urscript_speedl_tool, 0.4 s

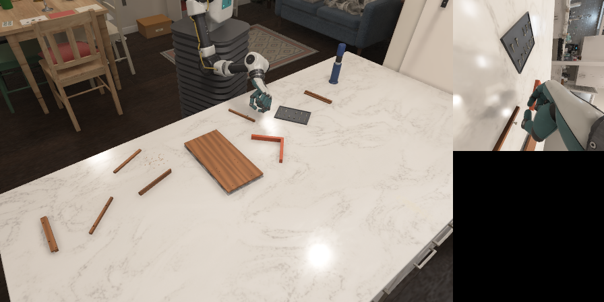R 121 792 1135, -45 72 -54, 81 6 -59, 0, tips 18 36 106, 19 59 108, 6 43 74, -10 40 66, -21 39 59. Base. Camera 832, -1 67 74, 100 1 0

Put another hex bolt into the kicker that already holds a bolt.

speedl(in_tool([0.039, 0.058, -0.025, -0.06, 0.65, -0.04]), a=5)
rq_move(254)
set_thumb([0.000, 0.000, 0.000])
set_index([0.000, 0.000, 0.000])
set_middle([0.000, 0.000, 0.000])
set_ring([0.000, 0.000, 0.000])
set_little([0.000, 0.000, 0.000])
set_base([0.000, 0.000, 0.000])
